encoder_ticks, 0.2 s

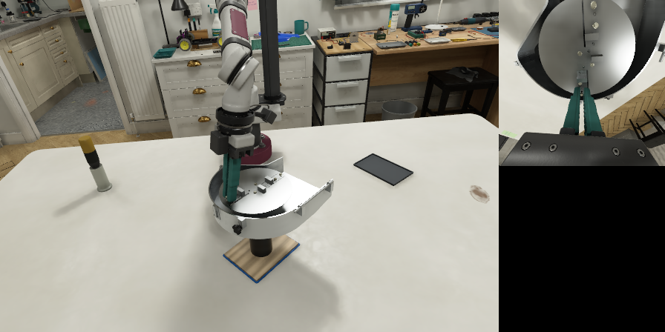R joints -3 32 81 -32 72 45, 482 -22 209, 12 -18 -98, 84 54 0, 6. Camera 993 50 613, -83 -4 -56, 1 100 -9
2018,2415,2965,1684,2873,2558,6

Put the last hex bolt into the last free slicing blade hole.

2018,2415,2965,1684,2872,2558,0
